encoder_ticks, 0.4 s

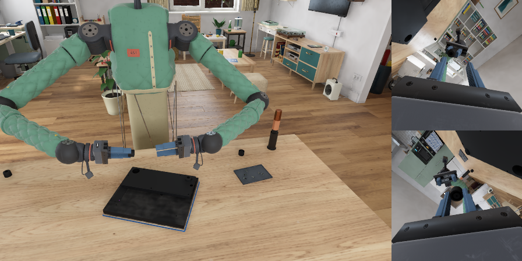R joints 48 51 -66 105 -38 42 -145, 707 -83 184, -2 99 -16, -48 -16 -87, 28. L joints 41 44 -56 103 138 -42 39, 726 37 194, 1 -100 -6, 50 -5 87, 48. Torso joints 706. Base. Camera 1531 20 758, -84 17 -51, 19 98 1
2598,2631,1302,3248,1621,2528,398,28,2518,2547,1412,3223,3619,1568,2488,48,706,0,0,2048

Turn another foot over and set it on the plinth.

2554,2568,1359,3217,1682,2520,356,0,2499,2533,1435,3218,3645,1556,2465,44,706,0,0,2048
